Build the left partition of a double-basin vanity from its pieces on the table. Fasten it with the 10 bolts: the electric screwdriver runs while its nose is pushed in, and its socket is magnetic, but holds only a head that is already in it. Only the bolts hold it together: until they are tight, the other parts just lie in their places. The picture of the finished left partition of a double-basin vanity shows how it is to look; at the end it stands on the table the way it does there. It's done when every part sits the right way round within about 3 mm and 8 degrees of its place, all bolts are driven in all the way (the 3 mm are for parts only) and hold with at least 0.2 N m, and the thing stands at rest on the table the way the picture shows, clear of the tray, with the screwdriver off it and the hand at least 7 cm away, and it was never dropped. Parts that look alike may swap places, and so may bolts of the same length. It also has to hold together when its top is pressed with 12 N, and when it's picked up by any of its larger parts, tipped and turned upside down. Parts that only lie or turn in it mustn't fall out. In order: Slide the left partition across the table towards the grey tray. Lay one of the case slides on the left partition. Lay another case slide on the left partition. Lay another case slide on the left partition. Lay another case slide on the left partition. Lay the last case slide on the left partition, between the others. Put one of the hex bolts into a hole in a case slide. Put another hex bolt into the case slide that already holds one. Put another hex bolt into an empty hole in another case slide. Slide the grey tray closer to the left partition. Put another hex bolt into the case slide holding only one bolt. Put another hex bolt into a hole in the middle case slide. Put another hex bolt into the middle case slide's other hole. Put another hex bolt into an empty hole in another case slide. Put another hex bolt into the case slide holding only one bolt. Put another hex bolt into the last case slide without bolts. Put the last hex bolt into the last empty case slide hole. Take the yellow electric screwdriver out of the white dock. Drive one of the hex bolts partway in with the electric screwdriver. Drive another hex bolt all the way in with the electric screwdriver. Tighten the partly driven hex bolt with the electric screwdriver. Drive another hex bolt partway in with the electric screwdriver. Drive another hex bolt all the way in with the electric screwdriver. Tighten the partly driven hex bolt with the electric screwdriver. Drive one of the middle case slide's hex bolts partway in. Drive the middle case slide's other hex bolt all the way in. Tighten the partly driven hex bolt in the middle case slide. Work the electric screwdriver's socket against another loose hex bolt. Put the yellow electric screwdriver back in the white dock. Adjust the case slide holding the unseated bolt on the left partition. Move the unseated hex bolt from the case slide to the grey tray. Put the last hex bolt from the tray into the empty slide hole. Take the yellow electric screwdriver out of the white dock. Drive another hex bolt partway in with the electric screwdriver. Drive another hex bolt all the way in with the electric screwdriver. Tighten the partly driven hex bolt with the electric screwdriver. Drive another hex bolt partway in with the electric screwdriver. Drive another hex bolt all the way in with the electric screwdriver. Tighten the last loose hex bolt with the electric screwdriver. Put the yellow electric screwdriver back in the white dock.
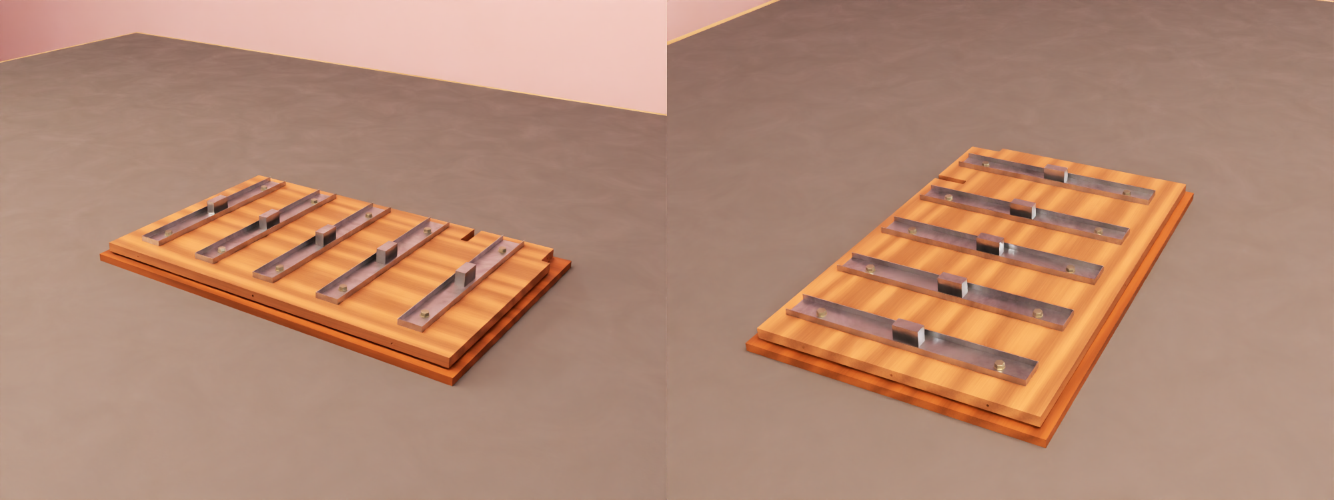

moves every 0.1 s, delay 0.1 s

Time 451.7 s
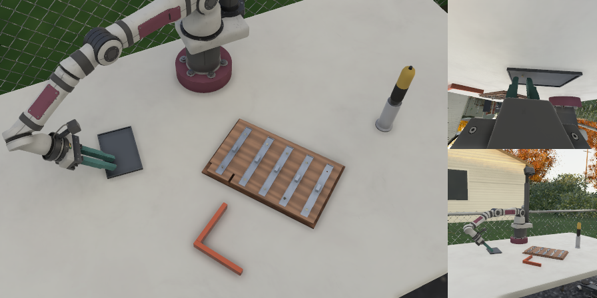C556 R428765417568571519473500596011

R501503501500498500500
R501503500
R501503500500499501500
hold
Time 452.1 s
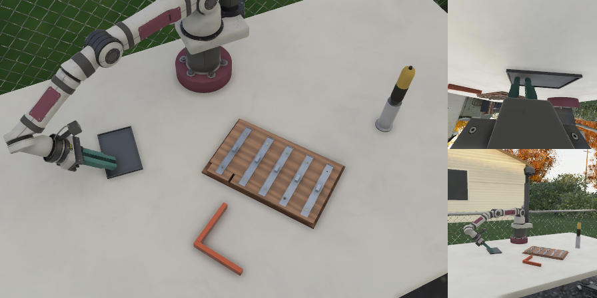C556 R428766417568571520471500596011

hold
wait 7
R500501500
R500502500
hold
